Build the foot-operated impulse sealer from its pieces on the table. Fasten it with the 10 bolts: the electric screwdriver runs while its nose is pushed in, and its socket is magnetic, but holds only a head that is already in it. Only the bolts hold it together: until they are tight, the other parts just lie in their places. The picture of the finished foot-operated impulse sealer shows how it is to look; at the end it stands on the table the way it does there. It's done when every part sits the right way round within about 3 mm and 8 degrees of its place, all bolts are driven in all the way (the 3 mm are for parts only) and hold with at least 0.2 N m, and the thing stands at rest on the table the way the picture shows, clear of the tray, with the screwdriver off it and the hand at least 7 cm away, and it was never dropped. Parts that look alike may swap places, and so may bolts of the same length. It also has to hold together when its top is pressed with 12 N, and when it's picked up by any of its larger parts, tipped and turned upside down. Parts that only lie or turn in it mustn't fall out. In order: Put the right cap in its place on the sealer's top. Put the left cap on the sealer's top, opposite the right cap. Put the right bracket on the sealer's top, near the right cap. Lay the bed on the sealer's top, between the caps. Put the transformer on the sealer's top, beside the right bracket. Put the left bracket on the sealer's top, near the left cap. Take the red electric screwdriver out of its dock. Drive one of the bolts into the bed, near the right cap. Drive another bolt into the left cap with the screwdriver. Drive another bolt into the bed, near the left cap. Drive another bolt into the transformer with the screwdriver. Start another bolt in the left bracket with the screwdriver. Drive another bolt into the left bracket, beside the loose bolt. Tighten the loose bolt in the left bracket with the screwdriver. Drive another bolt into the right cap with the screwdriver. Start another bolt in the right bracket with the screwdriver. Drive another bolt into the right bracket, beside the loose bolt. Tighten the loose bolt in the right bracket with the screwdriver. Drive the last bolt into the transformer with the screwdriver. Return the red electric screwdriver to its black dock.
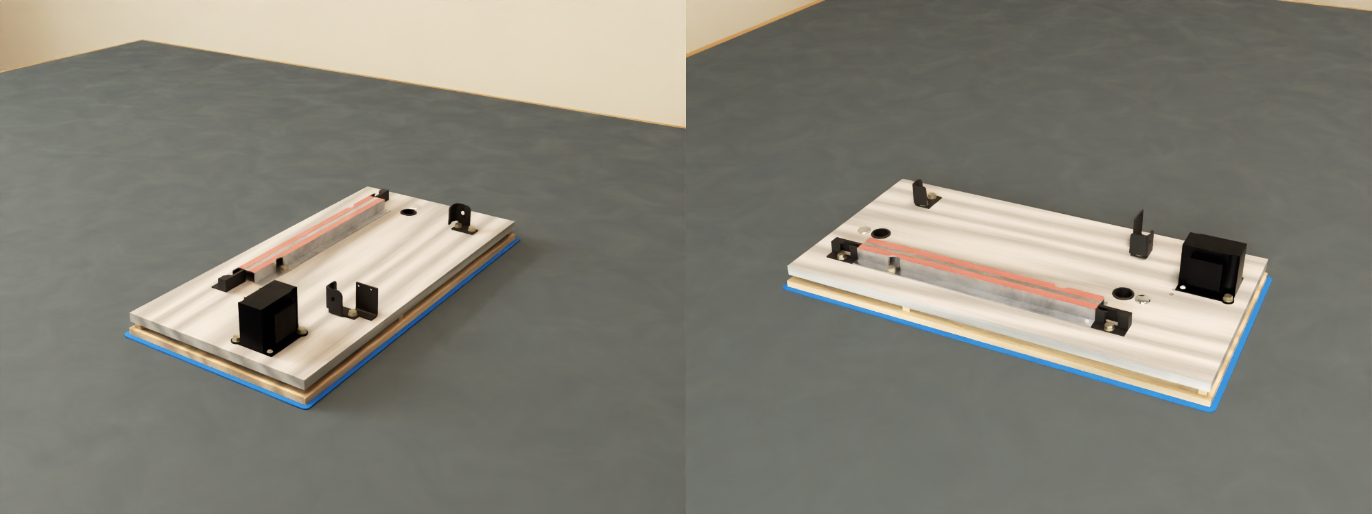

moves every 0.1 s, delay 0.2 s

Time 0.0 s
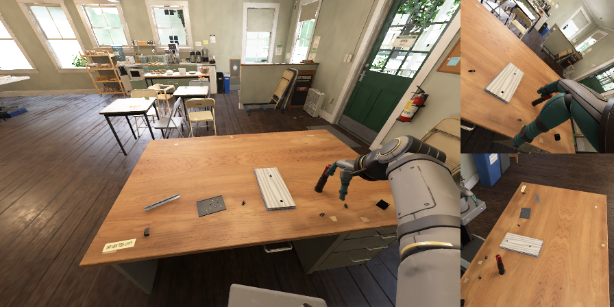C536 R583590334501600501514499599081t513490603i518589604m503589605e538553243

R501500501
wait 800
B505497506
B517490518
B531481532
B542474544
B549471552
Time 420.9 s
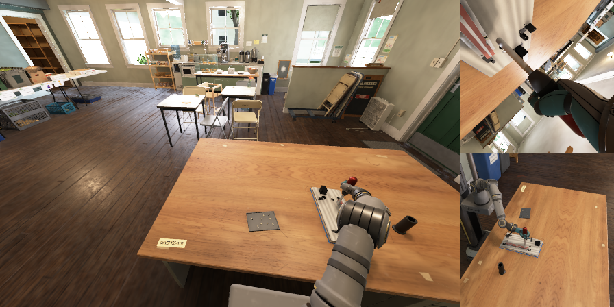C536 R654643386572517567431516570000t530555585i516529561m505528560e582587302

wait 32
R499497500m500510484
R498492499499500500500
R494486497498498499500
R484483492496494495500
R471483486493488491500t499505497m500510485e482474495
R457487479490482485500
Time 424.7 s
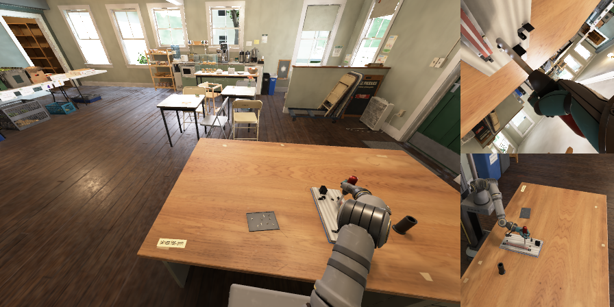C536 R653641385571517568430518569000t530555585i516529561m505528560e580585301

R445491473489476482500
R439494468489472479500
R435497466489470479500
R435498466490468479500
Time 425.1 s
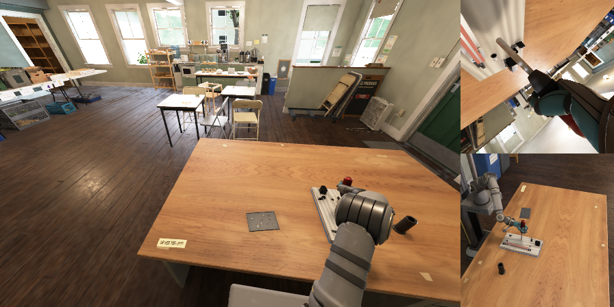C536 R638637379559513580422536551000t531555585i516529561m505528560e573575299

R435499467492467479500
R436500467493465480500
R437501468495465481500e481481486
R437502469496464482500
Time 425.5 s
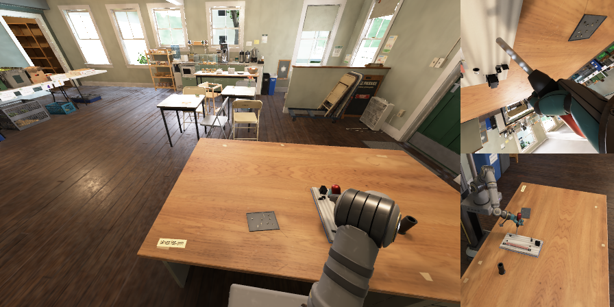C536 R619637369533511594421557521000t531555585i516529561m505528560e567566293

R438504469498463483500
R439507470499462483500
R440509470501462484500
R441511471502462486500
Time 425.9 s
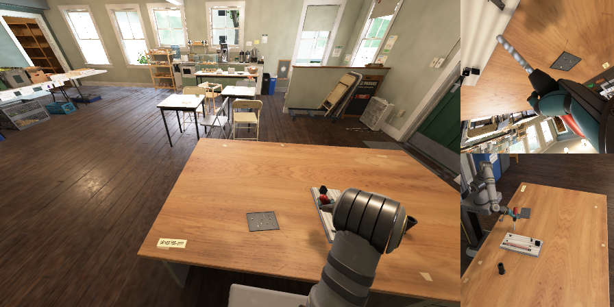C536 R599638360500510599431572492000t531554586i517529560m505528559e562562290

R441511471503462487500m500511486
R441513472504461488500
R441513473505461489500
R442514474506460490500
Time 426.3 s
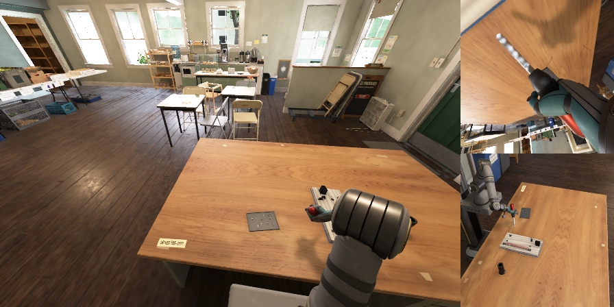C536 R581641351464510593449581472000t531554586i517529560m505528559e559559287

R442515475507460492500t497507496
R443515475507460493500i501508482
R443515476508460494500
R443516476508461495500t498508495
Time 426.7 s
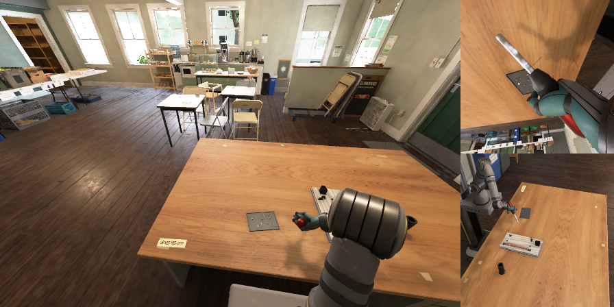C536 R562646343431509572470587461000t531554586i517529560m505528559e557559288

R443516477509461497500m500511487e486505511
R443517477509461498500
R444518478509461499500
R446518479509463500500
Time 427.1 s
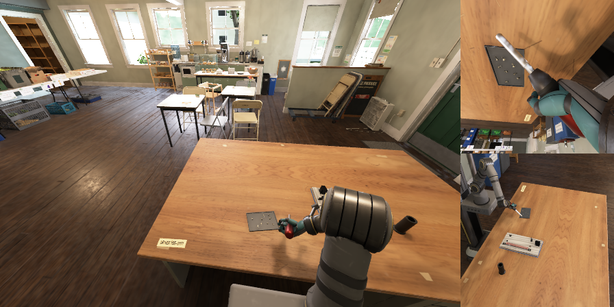C536 R545651335409507541490592461000t531554586i516529560m505528560e554560291

R451519480508467501500t498509495
R458520484507472502500m499511487
R467522488505478502500t498509494
R479521493
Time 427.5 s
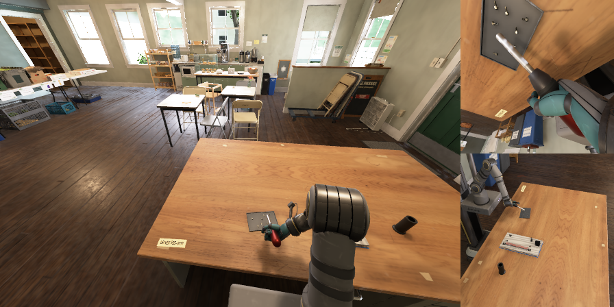C536 R529656328400504506501595468000t531554586i516529560m505528560e550563295

R488519497502492500500
R495515500i501508483
R499510501t498509494
R500506501
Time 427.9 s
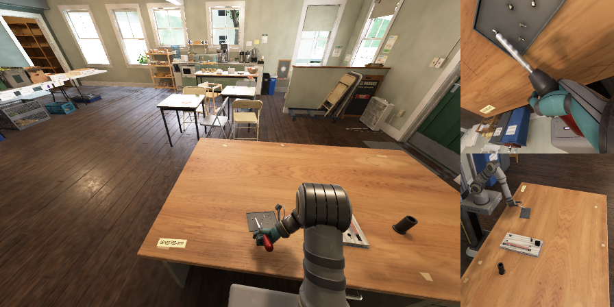C536 R524662326400502494504596471000t531554586i516529560m504528560e549567300

hold
Rm500511487
hold
hold
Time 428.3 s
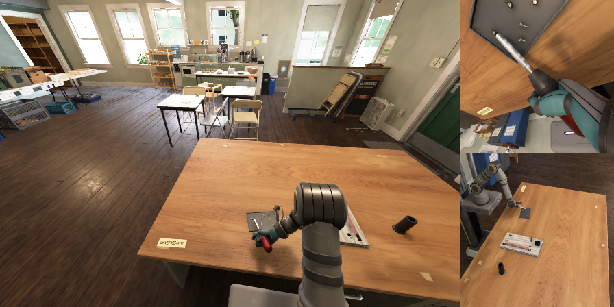C536 R523664326400503493504596471000t531554586i516529560m504528560e549568301

R501499500
hold
hold
R501499500501500499500
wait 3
Rt497509494
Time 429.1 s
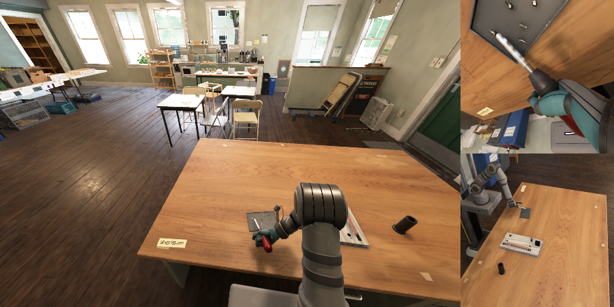C536 R524664326400503494505596472000t530555585i516529560m505528560e549568301

hold
hold
hold
hold
hold
hold
hold
hold
Rm500511487
hold
hold
hold
hold
hold
hold
hold
Rt498509494
hold
hold
Ri501508484
hold
hold
hold
hold
hold
hold
hold
hold
hold
hold
Ri501507483
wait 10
R501499500500499500500
R504499500499496500500
R508499500499493501500
R513500500498488503500
R516500500498485504500
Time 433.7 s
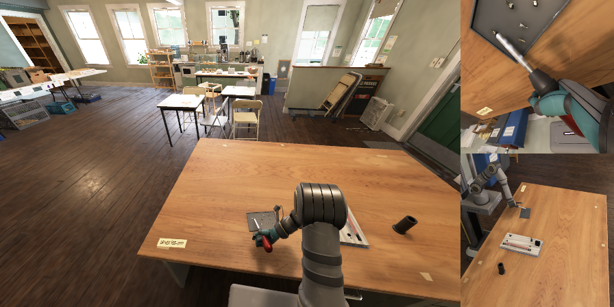C536 R524664326400503491505596472000t530555585i516529560m505528560e549569302

R515500500498484504500
R511500500499487503500
Rm500511486
R503500500
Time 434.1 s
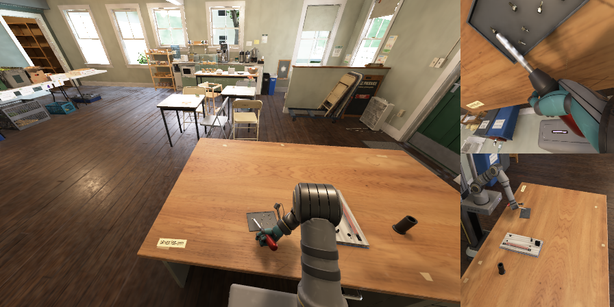C536 R528664326403498476505595470000t530555585i516529560m505528560e550573305

hold
hold
hold
hold
hold
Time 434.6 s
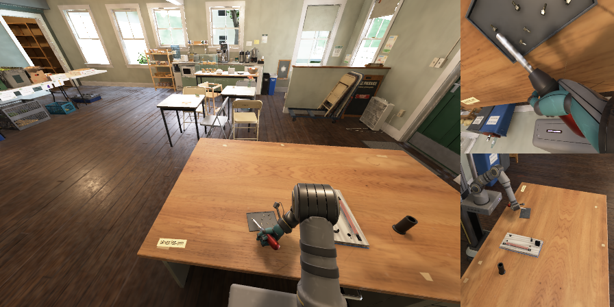C536 R529664326404497473506595471000t531555586i516529560m504528560e550574306

hold
hold
Rm499511486
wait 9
Rm500511486
hold
hold
hold
hold
Ri501507482
hold
Rt499509495
hold
hold
hold
hold
hold
hold
hold
hold
Rt497509493
hold
Rm500511487
hold
hold
hold
Ri500507482
hold
hold
hold
hold
hold
hold
Ri501507482
hold
hold
hold
hold
R501501501
R500503502
R500505502
R500506502
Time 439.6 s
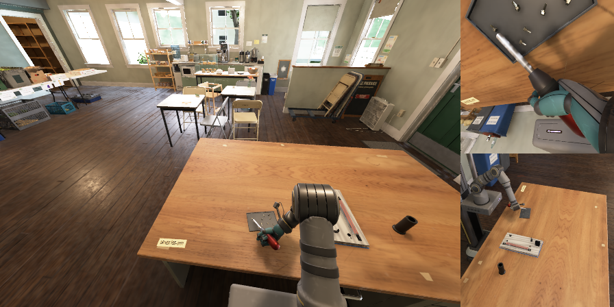C536 R529664326404497473506595471000t531555585i516529560m505528560e550575307

R500505503
R499504503t497509495
R499502504
R498500505
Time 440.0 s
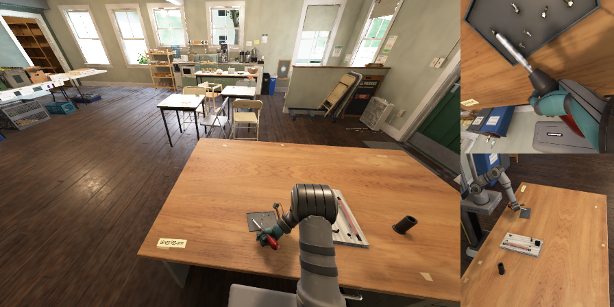C536 R529666327404497473506595471000t530555585i516529560m505528560e551576308

R498500506
R498499506
R497499507
R497499509
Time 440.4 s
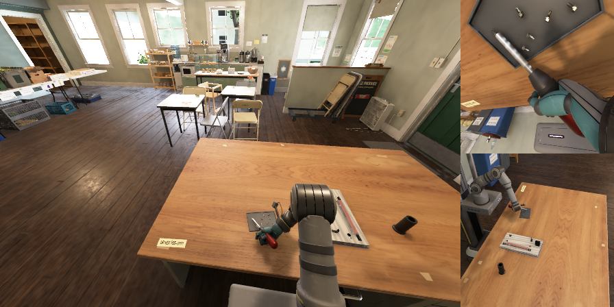C536 R528666328404497473506596471000t530555586i516529560m505529560e550577308

R496500510
R496500511t498509494
R496500510
R497499509m500510486
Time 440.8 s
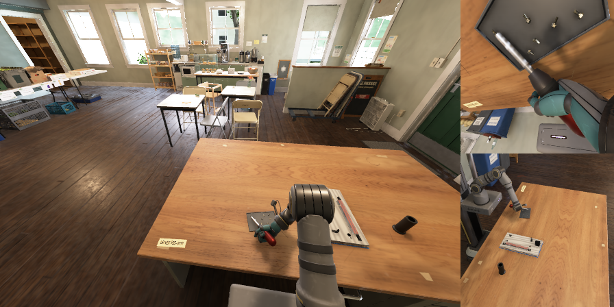C536 R527666331404497473506595471000t530555586i516529560m505529560e550578309

R498499506
hold
hold
Ri502507482
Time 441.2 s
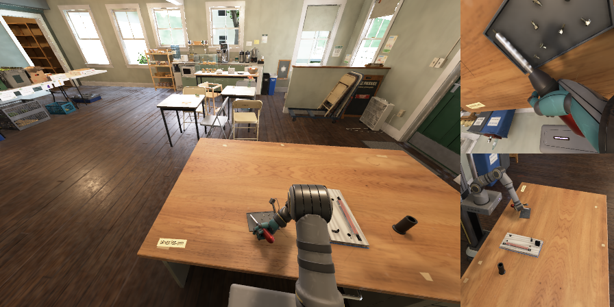C536 R526666333404497473506596471000t530555586i516529560m505528560e550578309

hold
hold
hold
hold
Ri501507482
hold
Rt498509494
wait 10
Rm499511486
hold
hold
hold
hold
hold
R500500501
R500500503
R499500504
Rm500511486
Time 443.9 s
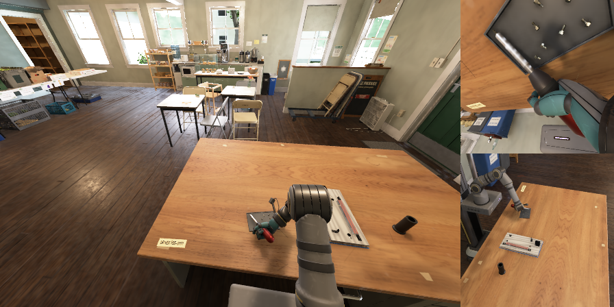C536 R526666333404497473506596471000t531555586i517529560m504528560e550578309

R499499503
hold
R500499502
hold
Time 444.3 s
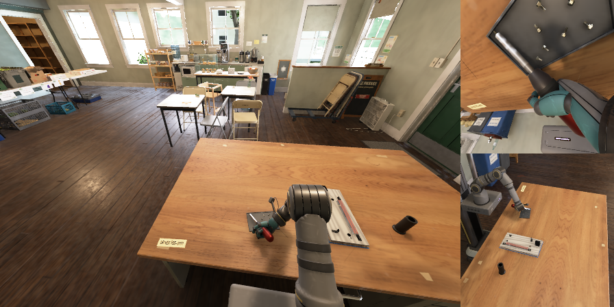C536 R526666334404498473506596471000t531555586i517529560m504528560e550579310

hold
hold
hold
hold
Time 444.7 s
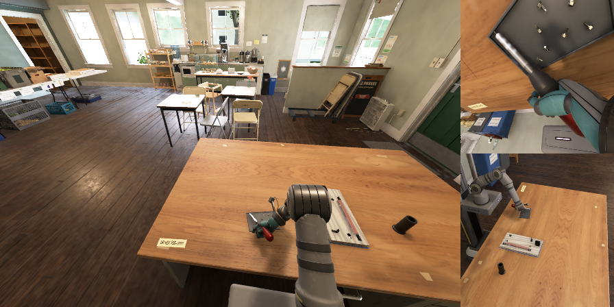C536 R526666335404498473506595471000t530555586i516529560m504528560e550579310

Ri500507482
Rm500511486
hold
Ri501507482
hold
hold
hold
hold
hold
hold
hold
Rm501511487
hold
hold
hold
hold
hold
Rm500511486
hold
Rm499511486
Ri502507482
hold
hold
hold
Ri501507482
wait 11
R501495499
R502488497
R509479496499503499500
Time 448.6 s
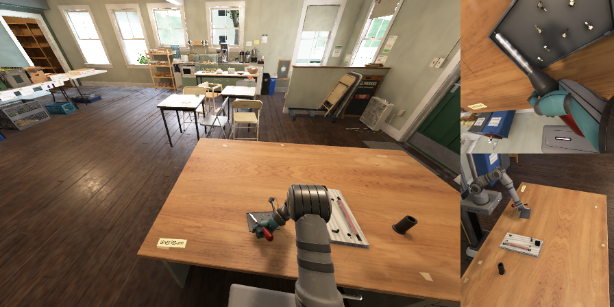C536 R526666335404498473506596471000t531555586i517529560m504528560e550579310

R519471496497509499500
R534467497495518498500
R548466499492526498500m500511486e515478481
R559468500490532498500
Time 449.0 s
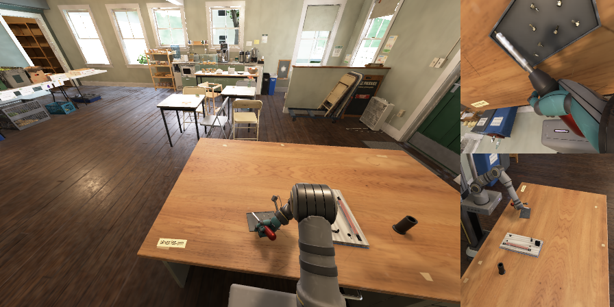C536 R530659334402498480504595468000t531555586i517529560m504528560e551574306

R564469501489536499500
R566471501488538501500
R567472501488538502500
R567475501487538504500
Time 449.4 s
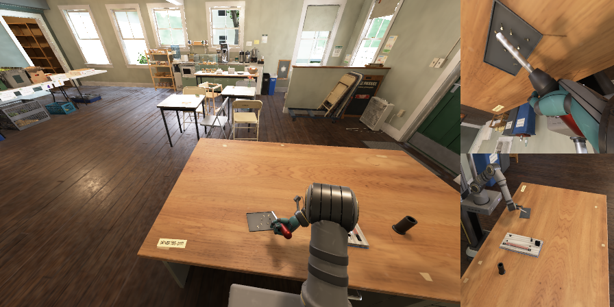C536 R548650335401499515493591459000t531555586i517529560m505528560e557568300

R567476502487538505500
R566477502487537507500
R566477503488537508500
R565477503488537509500
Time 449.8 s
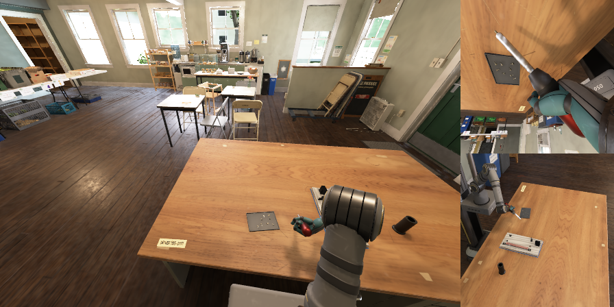C536 R568643337414499551472584454000t531555586i517529560m505528560e563567296

R565478503489537511500
R564480503489537512500
R564482504490537514500
R564486504491536515500
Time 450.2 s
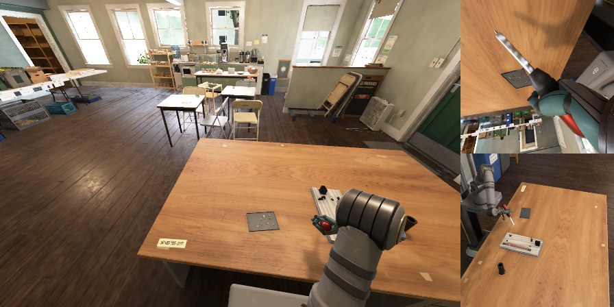C536 R588637339440500580447575460000t531555586i517529560m505528560e569567293

R564488505492536517500
R565491505493536518500e524510491
R565493506493536519500
R566495506495535520500
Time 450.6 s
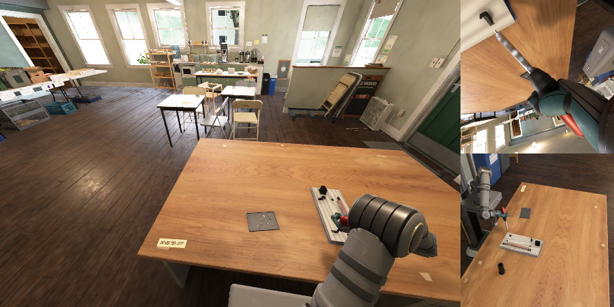C536 R608633341472501596424561477000t531555586i517529560m505528560e576569291

R566497506496534521500i500507482
R566498507498534522500
R566500507499534523500
R564501507501532523500i501507482
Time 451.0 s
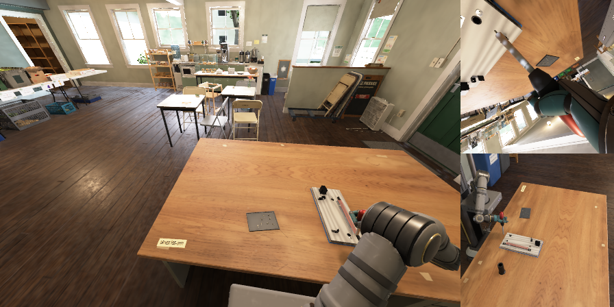C536 R628632343507504600410543504000t531555586i516529560m505528560e583573289

R562503507502530523500
R553509506503525519500
R541516505503520515500
R527521504502513510500
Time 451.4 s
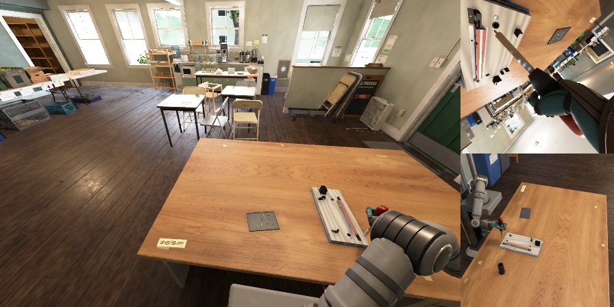C536 R648633345535507593408521533000t531555586i516529560m505529560e589578287

R514522503
R506518502
R502513501
R500508501
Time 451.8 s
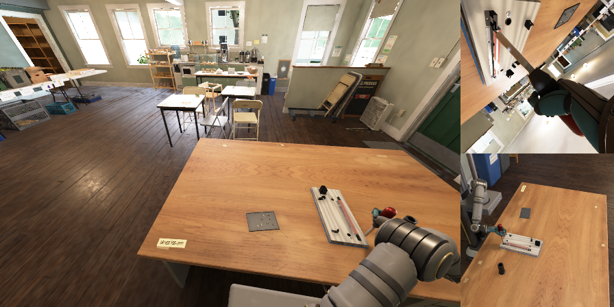C536 R655639345545509589411512544000t531555586i516529560m505529560e593584287

Re500503504
hold
hold
hold
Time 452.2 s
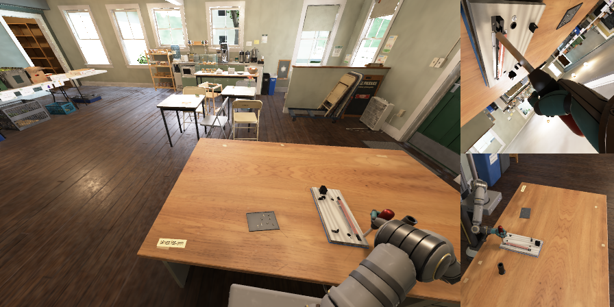C536 R655641346545509589411512544000t531555586i516529560m505529560e594585287

R500499500499500501500
hold
hold
hold
hold
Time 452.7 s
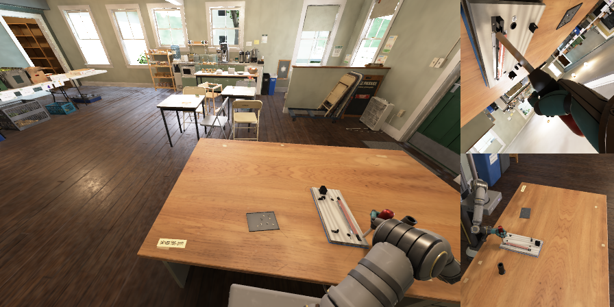C536 R655642346545509589411512544000t531555586i516529560m505529560e594585288

hold
hold
hold
hold
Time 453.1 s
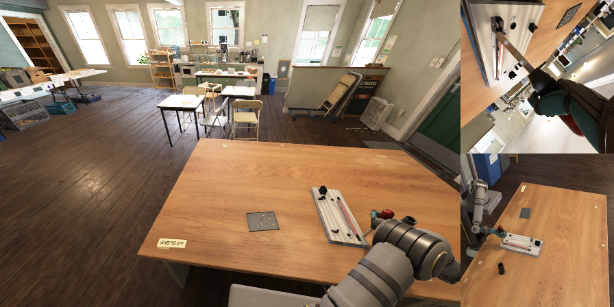C536 R655641346545510589411512544000t531555586i516529560m505529560e594585288

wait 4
Ri502507482
hold
hold
Ri501507482
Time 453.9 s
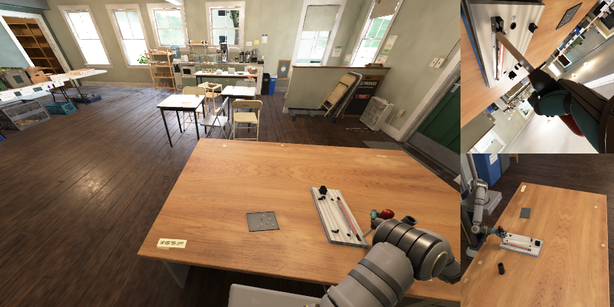C536 R655641346545510589411512544000t531555586i517529560m505528560e594585288

hold
hold
hold
hold
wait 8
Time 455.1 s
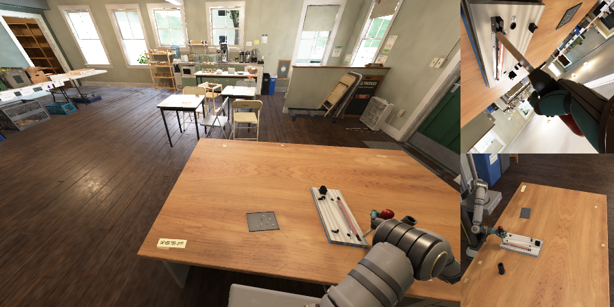C536 R655641346545510589411512544000t531555586i517529560m505528560e594585288

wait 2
R499500500
R498501501
R496503501
R495504501
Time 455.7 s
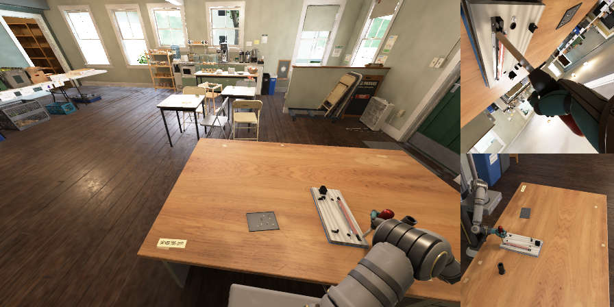C536 R655642346545510589411512544000t531555586i517529560m505528560e594585288

R496505501
R497504501
R498504501
hold
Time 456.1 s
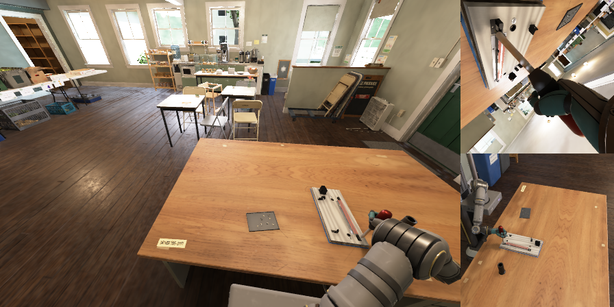C536 R654643346545510589411512544000t531555586i517529560m505528560e594586288

R499502500
Ri500507482
R500501500
hold
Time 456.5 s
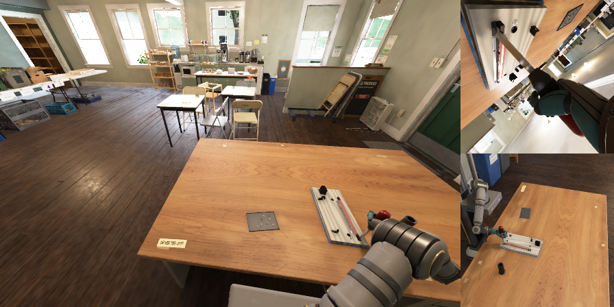C536 R654644346545510589411512544000t531555586i516529560m505528560e594586288

R499501501i501507482
hold
hold
hold
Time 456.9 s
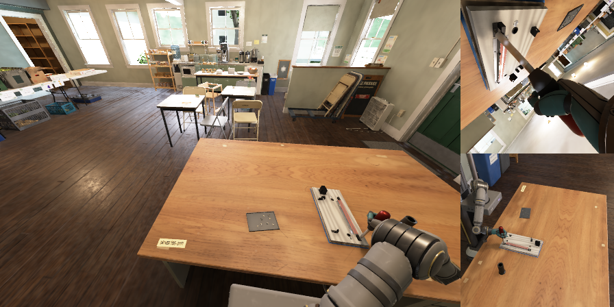C536 R654644346545510589411512544000t531555586i516529560m505529560e594586288

R500501500
R500499500
R500500500
hold
hold
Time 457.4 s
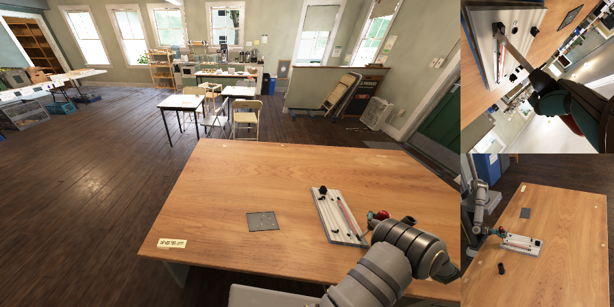C536 R654645346545510589411512544000t531555586i516529560m505529560e594586288

hold
hold
Rt497509494
hold
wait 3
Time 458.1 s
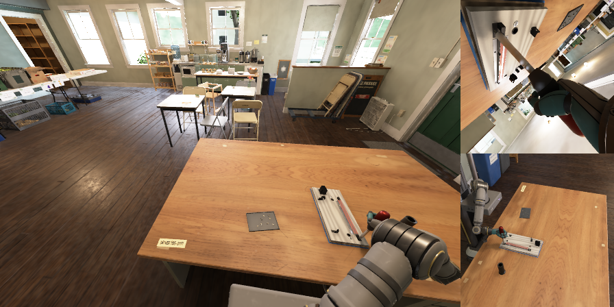C536 R654645346545510589411512544000t530555586i516529560m505529560e594586288

hold
hold
Rt498509494
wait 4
Ri502507482
hold
hold
hold
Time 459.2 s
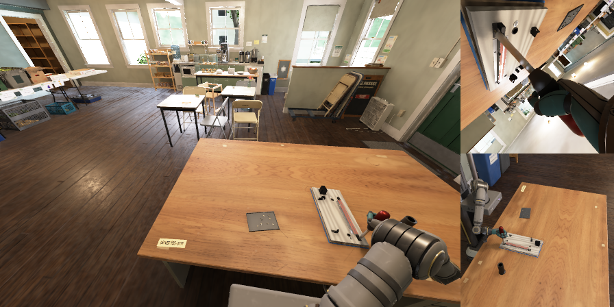C536 R654645346545510589411512544000t530555586i517529560m505529560e594586288

R500500501i501507482
R501500502
R501501503
hold
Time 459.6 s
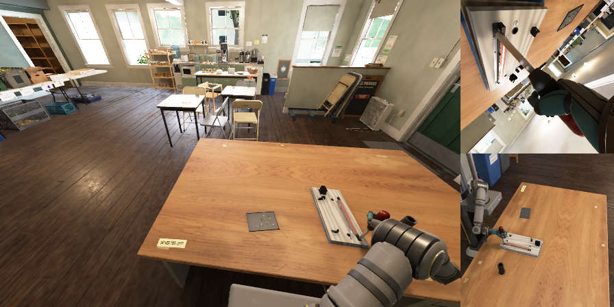C536 R654645346545510589411512544000t531555586i517529560m505529560e594586288

R500499500
R500499501t498509494
hold
R500499501
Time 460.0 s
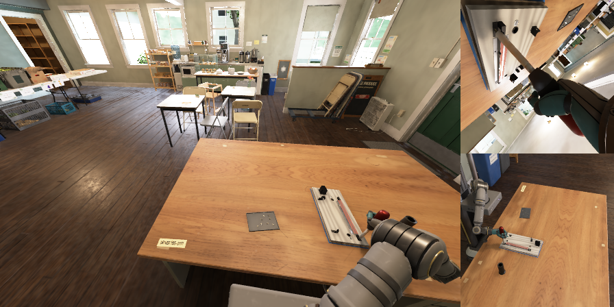C536 R654645347545511589411512544000t531555586i517529560m505529560e594586289

hold
hold
hold
hold
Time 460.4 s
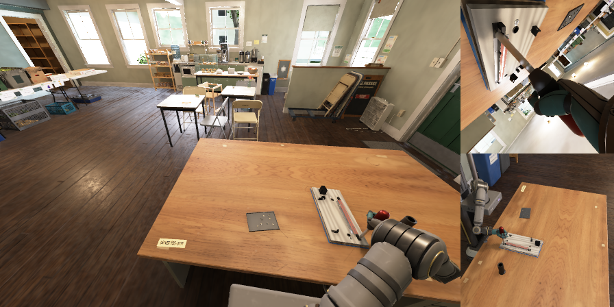C536 R654645347545510589411512544000t531555586i517529560m505529560e594587288

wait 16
R500500501
hold
R500500502
Ri500507482
hold
